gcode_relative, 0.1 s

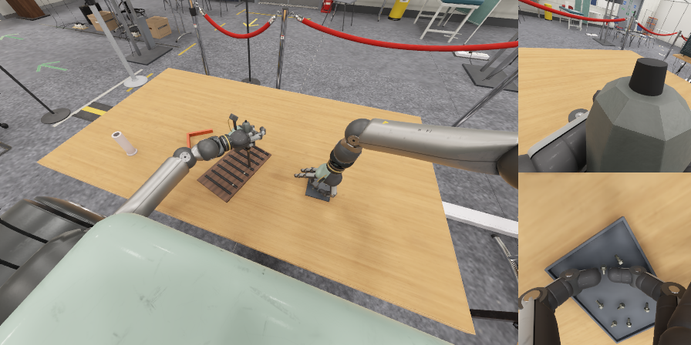R 535 -78 4, -9 10 -99, 46 89 5, 6, tips 0 -13 129, 23 103 129, 0 11 131, -23 102 129. L 634 201 162, 80 -59 -8, -57 -80 16, 0, tips 0 -3 137, 23 33 50, 0 16 77, -23 33 49. Base. Head 20 55. Camera 122 26 635, 54 20 -82, 35 -94 0

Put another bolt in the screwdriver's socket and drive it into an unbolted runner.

T1 G91 G1 X0.0 Y0.0 Z0.0 A0.0 B0.0 C0.0 S6.3
T2 G91 G1 X-8.0 Y-5.2 Z2.6 A1.7 B-2.8 C-0.2 S0.0
